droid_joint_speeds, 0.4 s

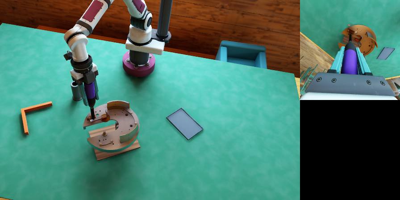R joints 17 29 80 -11 79 -94, 461 -91 241, 14 15 -98, -77 63 -2, 35. Camera 1067 175 1042, -63 -6 -77, -18 98 7

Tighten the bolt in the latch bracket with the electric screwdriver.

[0.00, 0.00, 0.02, 0.01, -0.03, 0.00, 1.00]
